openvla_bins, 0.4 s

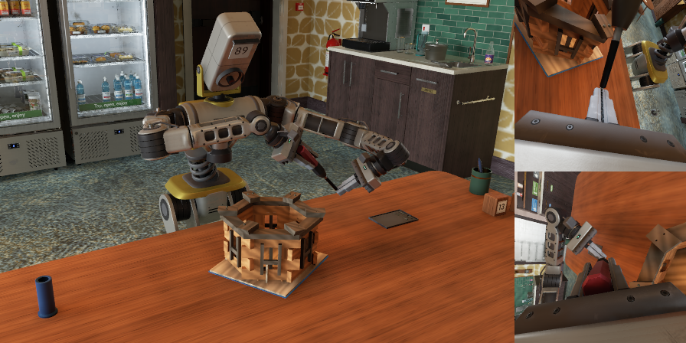R 160 -33 1629, 76 50 42, -32 85 -42, 30. L 264 60 1746, -77 56 32, -19 -67 72, 2. Base. Camera 827, 1 -94 -34

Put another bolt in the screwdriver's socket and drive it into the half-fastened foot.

128 128 128 113 113 111 0 128 128 128 130 129 130 0 128 128 128
